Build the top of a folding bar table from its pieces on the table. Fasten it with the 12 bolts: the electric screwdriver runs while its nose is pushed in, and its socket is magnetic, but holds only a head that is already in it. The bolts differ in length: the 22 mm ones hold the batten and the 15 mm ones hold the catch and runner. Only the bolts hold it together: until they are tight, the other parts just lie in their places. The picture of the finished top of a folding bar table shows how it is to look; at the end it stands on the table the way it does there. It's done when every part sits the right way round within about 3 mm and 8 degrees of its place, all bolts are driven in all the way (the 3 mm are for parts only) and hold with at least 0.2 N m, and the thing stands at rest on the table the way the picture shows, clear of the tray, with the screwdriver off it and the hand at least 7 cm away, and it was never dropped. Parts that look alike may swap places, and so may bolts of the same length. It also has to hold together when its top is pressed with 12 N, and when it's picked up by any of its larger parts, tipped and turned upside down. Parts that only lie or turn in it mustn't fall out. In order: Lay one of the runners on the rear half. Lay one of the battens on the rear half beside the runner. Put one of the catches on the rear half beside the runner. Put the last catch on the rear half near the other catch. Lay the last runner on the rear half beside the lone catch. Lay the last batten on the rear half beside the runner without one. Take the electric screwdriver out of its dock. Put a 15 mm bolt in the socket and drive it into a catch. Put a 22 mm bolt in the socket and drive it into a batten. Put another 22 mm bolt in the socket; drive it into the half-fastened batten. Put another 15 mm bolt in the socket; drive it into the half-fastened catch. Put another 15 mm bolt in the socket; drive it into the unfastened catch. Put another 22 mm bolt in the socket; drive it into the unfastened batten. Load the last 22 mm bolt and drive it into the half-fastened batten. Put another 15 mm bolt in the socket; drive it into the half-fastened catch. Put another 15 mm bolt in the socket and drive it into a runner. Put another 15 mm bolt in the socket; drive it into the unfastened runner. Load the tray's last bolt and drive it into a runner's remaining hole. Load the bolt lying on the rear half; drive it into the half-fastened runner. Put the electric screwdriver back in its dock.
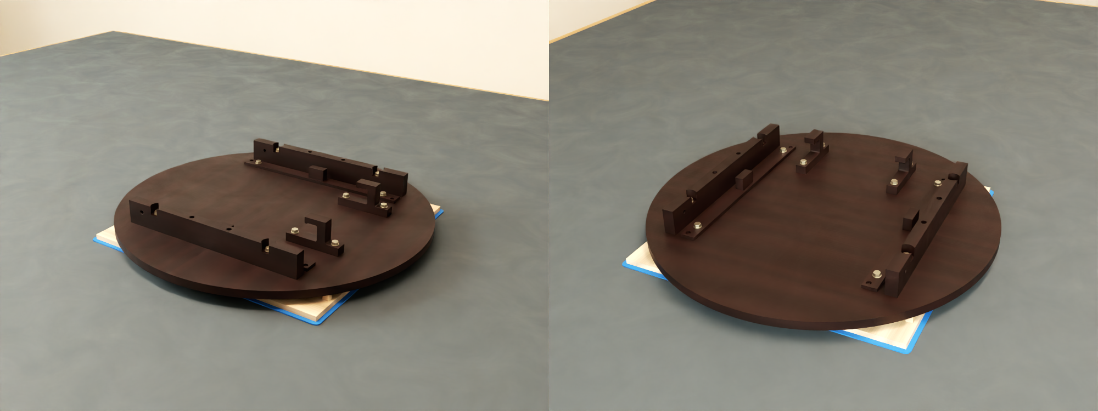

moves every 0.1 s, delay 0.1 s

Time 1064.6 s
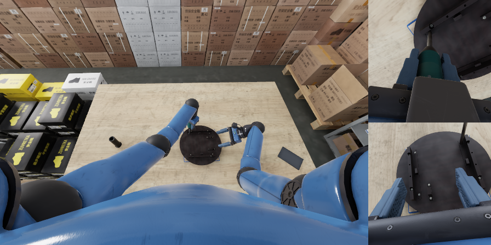C560 R553705339422562499498500600080e564647271 L510710366500600500576500435036e473628299

L499504499
hold
hold
hold
hold
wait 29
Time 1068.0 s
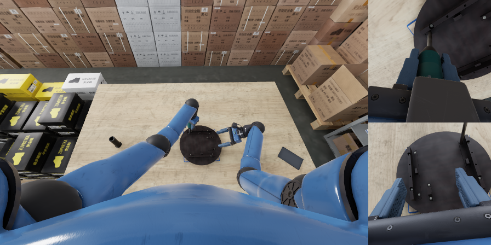C560 R553705339422562499498500600080e564647271 L510710366500600500576500435036e474628299

hold
hold
hold
hold
hold
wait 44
